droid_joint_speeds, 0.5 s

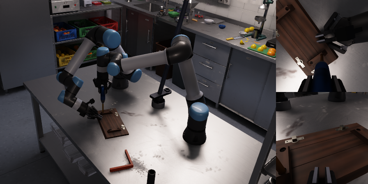R joints 7 35 100 87 51 29, 470 -83 792, -65 55 -52, 64 77 0, 10. L joints 45 21 86 108 90 81, 412 -121 962, 1 0 -100, 59 -81 0, 32. Camera 1267 1269 1892, -56 -67 -50, -79 62 5

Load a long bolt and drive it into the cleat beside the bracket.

[0.00, 0.00, 0.00, 0.00, 0.00, 0.00, 0.88, 0.00, 0.00, 0.00, 0.00, 0.00, 0.00, 0.74]
